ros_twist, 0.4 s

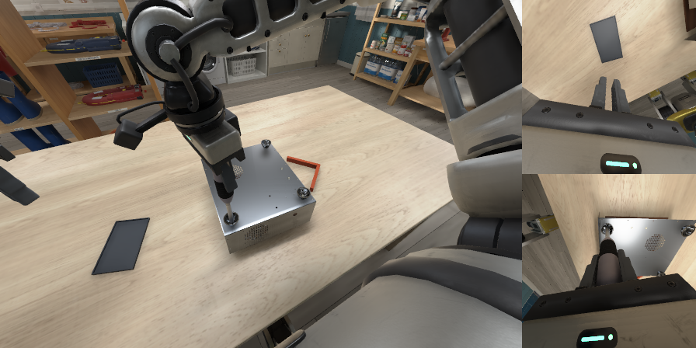R 348 -86 258, 3 -13 -99, 98 18 1, 31. L 449 212 271, 0 0 -100, -75 -67 0, 12. Base. Head -27 45. Camera 112 -37 500, 63 -33 -71, -46 -89 0

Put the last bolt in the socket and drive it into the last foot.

right_twist: {linear: {x: 0.002, y: 0.003, z: -0.012}, angular: {x: 0.00, y: 0.00, z: 0.00}}
right_gripper: {position: 0.001}
left_twist: {linear: {x: 0.000, y: 0.000, z: 0.000}, angular: {x: 0.00, y: 0.00, z: 0.00}}
left_gripper: {position: 0.012}
cmd_vel: {linear: {x: 0.000, y: 0.000}, angular: {z: 0.000}}
head: {pan: 0.00, tilt: 0.00}
